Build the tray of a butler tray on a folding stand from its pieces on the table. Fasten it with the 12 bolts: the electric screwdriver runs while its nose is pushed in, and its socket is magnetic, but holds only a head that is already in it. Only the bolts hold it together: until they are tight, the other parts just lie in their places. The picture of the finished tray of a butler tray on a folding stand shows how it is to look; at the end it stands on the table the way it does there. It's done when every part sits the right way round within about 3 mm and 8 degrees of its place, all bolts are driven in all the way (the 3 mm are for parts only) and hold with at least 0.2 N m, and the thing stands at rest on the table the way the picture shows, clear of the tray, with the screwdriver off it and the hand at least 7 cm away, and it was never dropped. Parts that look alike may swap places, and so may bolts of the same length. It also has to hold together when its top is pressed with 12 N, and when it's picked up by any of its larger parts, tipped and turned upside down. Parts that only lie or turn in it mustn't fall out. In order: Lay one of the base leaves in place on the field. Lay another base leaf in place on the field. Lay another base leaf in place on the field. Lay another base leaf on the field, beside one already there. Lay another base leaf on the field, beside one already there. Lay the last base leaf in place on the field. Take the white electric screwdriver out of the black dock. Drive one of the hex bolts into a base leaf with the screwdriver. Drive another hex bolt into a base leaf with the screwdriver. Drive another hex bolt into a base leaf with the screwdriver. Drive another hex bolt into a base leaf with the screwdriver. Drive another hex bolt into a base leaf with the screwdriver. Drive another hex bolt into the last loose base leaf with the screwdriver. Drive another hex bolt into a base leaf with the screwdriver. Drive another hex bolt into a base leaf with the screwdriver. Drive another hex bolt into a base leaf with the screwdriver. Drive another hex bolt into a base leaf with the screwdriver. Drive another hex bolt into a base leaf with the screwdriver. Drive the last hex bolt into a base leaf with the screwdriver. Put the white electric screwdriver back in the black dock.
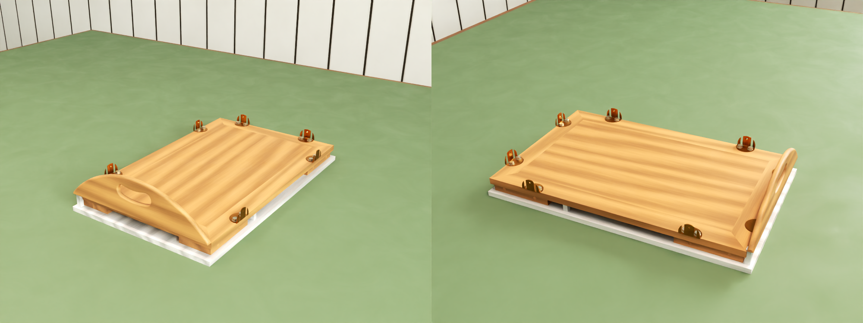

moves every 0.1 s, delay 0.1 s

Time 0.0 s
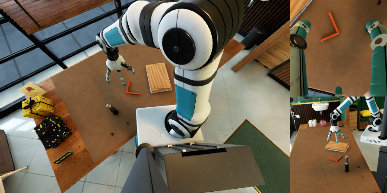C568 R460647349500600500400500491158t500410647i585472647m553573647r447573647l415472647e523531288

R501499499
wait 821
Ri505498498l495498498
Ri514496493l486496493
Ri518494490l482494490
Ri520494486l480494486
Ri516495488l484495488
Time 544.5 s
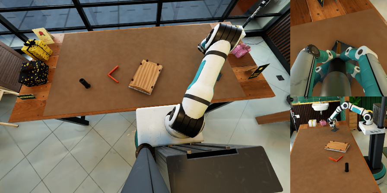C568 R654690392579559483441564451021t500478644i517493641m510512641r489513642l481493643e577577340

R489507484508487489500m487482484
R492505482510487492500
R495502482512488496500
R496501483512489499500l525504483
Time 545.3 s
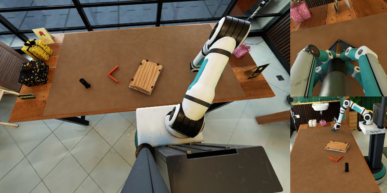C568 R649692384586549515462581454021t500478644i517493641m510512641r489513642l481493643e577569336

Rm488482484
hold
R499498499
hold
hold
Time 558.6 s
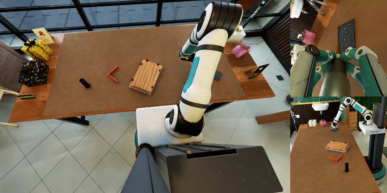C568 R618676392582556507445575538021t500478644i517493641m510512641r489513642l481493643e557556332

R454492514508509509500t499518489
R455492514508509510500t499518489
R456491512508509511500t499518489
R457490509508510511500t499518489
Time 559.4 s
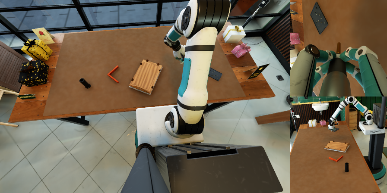C568 R580670401562578501443544569021t500478644i517493641m510512641r489513642l481493643e543549327

R462492509507511514500t499518489
R463492509506511515500t499518489
R463492509506512515500t499518489m487482483
R463493509505512515500t499518489
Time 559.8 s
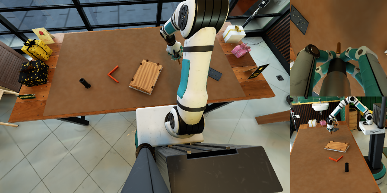C568 R560667405543590500450523583021t500478644i517493641m510512640r489513642l481493643e540547325

R463494509505512516500t499518489
R463495509504512516500t499518489r513481484
R464496509503513516500t499518489
R466498508503512516500t499518489
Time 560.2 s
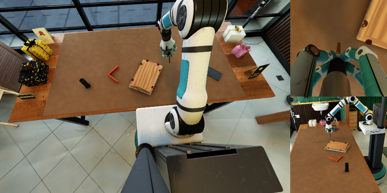C568 R546666409524597499461510592021t500478644i517493641m510512640r489513642l481493643e539547325

R470500508502511515500t499518489
R474503507501510513500t499518489l524505484
R480506506500507509500t499518489
R487507505499504506500t499518489
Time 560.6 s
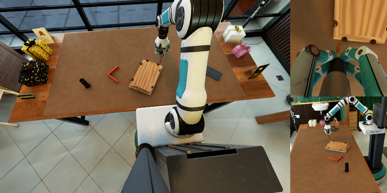C568 R533667412506600499473503596021t500478644i517493641m510512640r489513642l481493643e538550327

R494508503499502504500t499518489
R498507501t499518489
Rt499518489
R501499499500500500500t499518489
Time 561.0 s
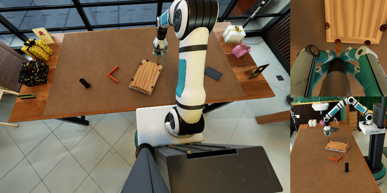C568 R531671413503600498475503597021t500478644i517493641m510512640r489513642l481493643e538552329

Rt499518489
Rt499518489
Rt499518489
Rt499518489
Rt499518489
Rt499518489
Rt499518489
Rt499518489
Rt499518489
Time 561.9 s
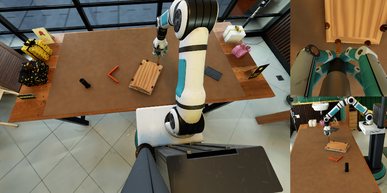C568 R531671413503600498475503597021t500478644i517493641m510512640r489513642l481493643e538552329

Rt499518489
Rt499518489
Rt499518489
Rt499518489
Rt499518489
Rt499518489
Rt499518489
Rt499518489
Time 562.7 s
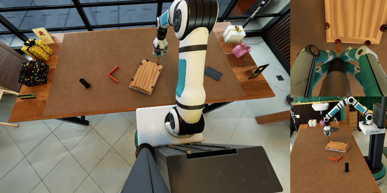C568 R531671413503600498475503597021t500478644i517493641m510512640r489513642l481493643e538552329

R502498499t499518489l525504484
R506498496t499518489
R509499493t499518489
R508502494t499518489
R504505497t499518489
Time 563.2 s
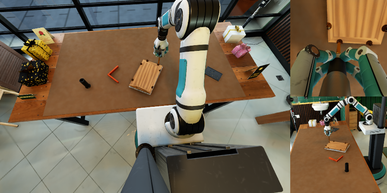C568 R534671411503600498475503597021t500478644i517493641m510512640r489513642l481493643e539551329

R501506500t499518489
R500505500t499518489
R500502500t499518489
R500500500t499518489
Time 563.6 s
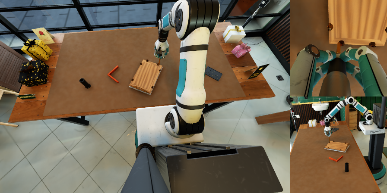C568 R534674411503600498475503597021t500478644i517493641m510512640r489513642l481493643e539552330

R501500500t499518489
Rt499518489
Rt499518489
R501499500t499518489
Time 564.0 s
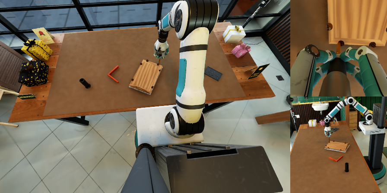C568 R534675412503600498475503597021t500478644i517493641m510512640r489513642l481493643e539553330

Rt499518489
Rt499518489
R501499498t499518489
R501500498t499518489
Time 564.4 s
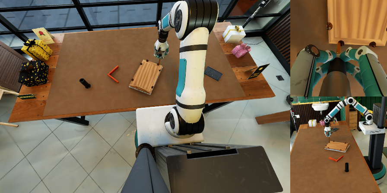C568 R534675412503600498475503597021t500478644i517493641m510512640r489513642l481493643e539553330

Rt499518489
Rt499518489
Rt499518489
Rt499518489
Rt499518489
Rt499518489
Rt499518489
Rt499518489r512481484
Rt499518489
Rt499518489
Rt499518489
Rt499518489
Rt499518489
Rt499518489
Rt499518489m488481483
R500500499t499518489
R500502499t499518489
Rt499518489
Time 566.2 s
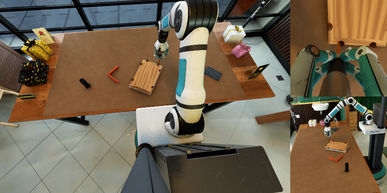C568 R534676412503600498475503597021t500478644i517493641m510512640r489513642l481493643e539553331

Rt499518489
Rt499518489
Rt499518489
Rt499518489
Rt499518489
Rt499518489
Rt499518489
Rt499518489
Rt499518489
Rt499518489
Rt499518489
Rt499518489i476507483
Rt499518489
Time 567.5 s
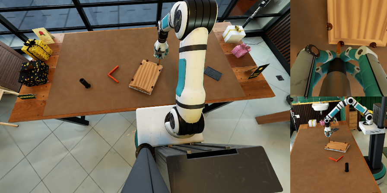C568 R534676412503600498475503597021t500478644i517493641m510512640r489513642l481493643e539553331

Rt499518489
Rt499518489m487482483
Rt499518489
R500500498t499518489
R500499498t499518489
Rt499518489
R500499498t499518489
Rt499518489
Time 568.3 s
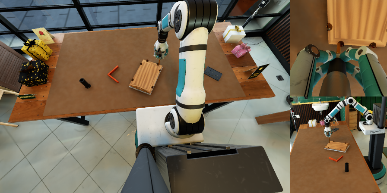C568 R534676412503600498475503597021t500478644i517493641m510512640r489513642l481493643e539553331

R501499499t499518489r513481484
Rt499518489
R502499500t499518489
Rt499518489i476506483
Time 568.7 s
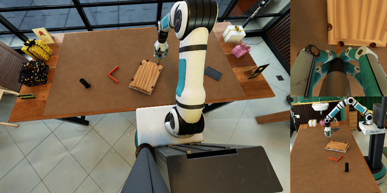C568 R534676412503600498475503597021t500478644i517494641m510512640r489513642l481493643e539553331

Rt499518489
Rt499518489
Rt499518489
Rt499518489
Rt499518489
Rt499518489
Rt499518489
Rt499518489
Rt499518489
Rt499518489
Rt499518489
Rt499518489
Rt499518489
Rt499518489
Rt499518489
Rt499518489
Rt499518489
Rt499518489
Rt499518489
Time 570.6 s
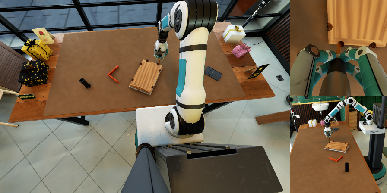C568 R534676412503600498475503597021t500478644i517493641m510512640r489513642l481493643e539553331

Rt499518489
Rt499518489
Rt499518489
R501500499t499518489
R501501499t499518489
R501504499t499518489l524505484
R501507499t499518489
R500506499t499518489
Rt499518489m488482484
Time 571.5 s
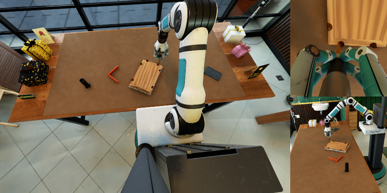C568 R534677412503600498475503597021t500478644i517493641m510512640r489513641l481493643e539554332

R501504499t499518489
Rt499518489
Rt499518489
Rt499518489
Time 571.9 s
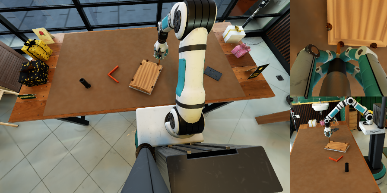C568 R534677412503600497475503597021t500478644i517493641m510512640r489513641l481493643e539554332

R500504498t499518489
Rt499518489
Rt499518489
Rt499518489
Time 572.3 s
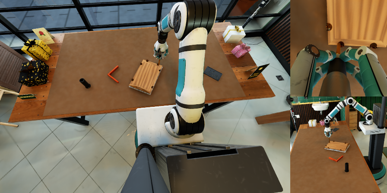C568 R534677412503600497475503597021t500478644i517493641m510512640r489513641l481493643e539554332

Rt499518489
Rt499518489
R501504499t499518489
Rt499518489l525504484
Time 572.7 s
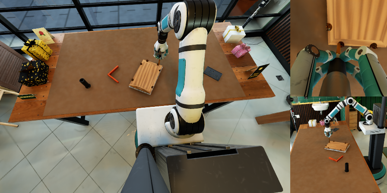C568 R534677412504600498475503597021t500478643i517493641m510512640r489513641l481493643e539554332

Rt499518489
Rt499518489
Rt499518489
R501504499t499518489
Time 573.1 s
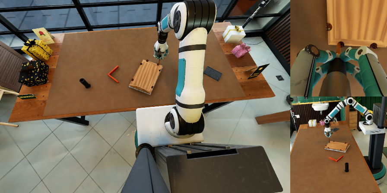C568 R534677412503600497475503597021t500478644i517493641m510512640r489513641l481493643e539554332

Rt499518489
R500504499t499518489
Rt499518489
Rt499518489
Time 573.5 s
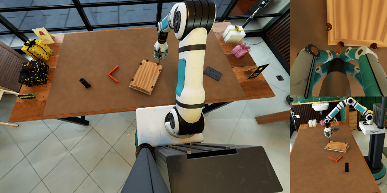C568 R534678412503600497475504597021t500478644i517493641m510512640r489513641l481493643e539554332

Rt499518489
R500504499t499518489
Rt499518489
Rt499518489
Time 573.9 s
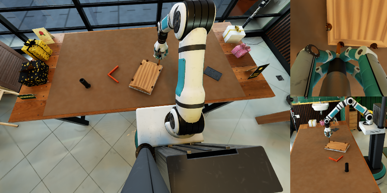C568 R534678413504600497475504597021t500478643i517492641m510512640r490513641l481494643e539555332

R501500499t499518489i477510483m485484484r510480485l525502484
R501497499t499519489l525501484
R501497499t499519489
Rt499519489
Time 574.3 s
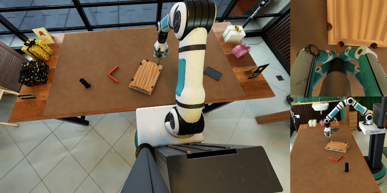C568 R534677412504600497475504597021t500478644i517493641m511512640r490514641l481494643e539554332

Rt499519489
Rt499519489
Rt499519489
hold
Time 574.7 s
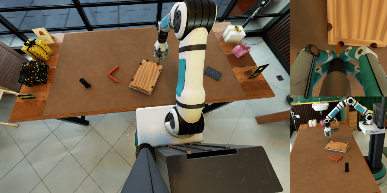C568 R534677412503600497475504597021t500478644i517493641m510512640r490514641l481494643e539554332

hold
Ri477509483
Rr510480485
Rl525501484
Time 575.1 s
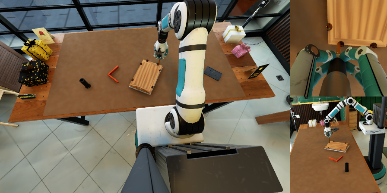C568 R534677412503600497475504597021t500478644i517493641m510512640r490513641l481494643e539554332

hold
hold
Rl525502484
hold
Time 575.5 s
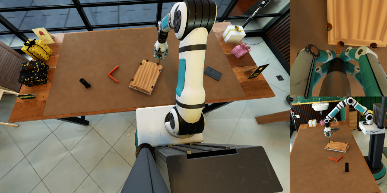C568 R534677412503600497475504597021t500478644i517493641m510512640r490513641l481493643e539554332

hold
R500500497503500499500i477509483
R497499491509500496500
R495499485514500494500
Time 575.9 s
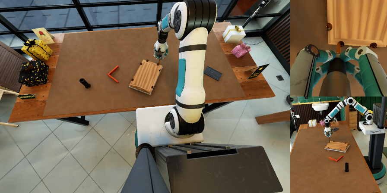C568 R534677411505600500475501597021t500478644i517493641m510512640r490513641l481493643e538551329

R495500483516500493500
R495501484516500493500
R495502485515500494500
R495502487514500494500
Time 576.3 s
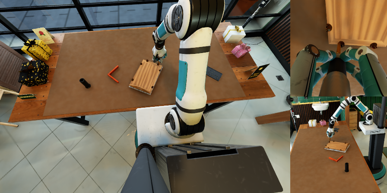C568 R531677405515596523474482595021t500478644i517493641m510512640r490513642l481493643e535543320

R495502489513500494500
R496502490511501495500
R497501493509500497500
R499498496505500498500
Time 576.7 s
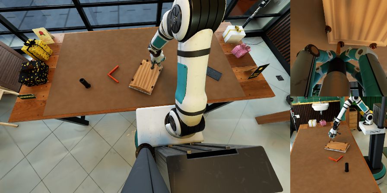C568 R529679401522590539472468590021t500478644i517493641m510512640r489513642l481493643e532542316

R501496499
R501494500501500500500
R501492499
R500487497l525503484
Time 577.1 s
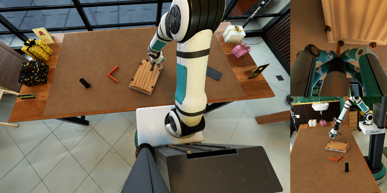C568 R529677401522588541472465589021t500478644i517494641m509512640r489513642l481493643e531541315

R499487496i476508483
R500492496
hold
R501499499
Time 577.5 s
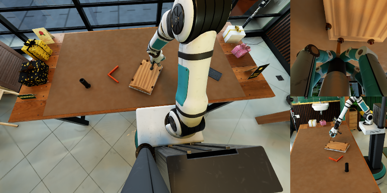C568 R528674400522588542472465589021t500478644i517494641m509512640r489513642l481493643e532539312

Ri476507483
hold
Rl525504484
hold
hold
hold
hold
Rr512481485
Rm487483485
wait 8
Ri476506483
Rr512481484
hold
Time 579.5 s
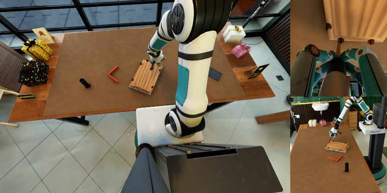C568 R528674400522588541472465589021t500478644i517493641m510512640r489513642l481493643e532539312

Rl525505484
hold
hold
hold
hold
hold
hold
hold
Rm488483485
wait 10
R503496499
R510491498499499498500
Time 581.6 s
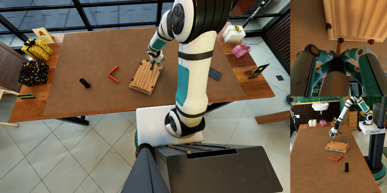C568 R529674400522588541472465589021t500478644i517493641m510512640r489513642l481493643e532539312

R520488498497497495500r513481484
R532490499494495492500
R541493502491493490500
R546496504489493490500
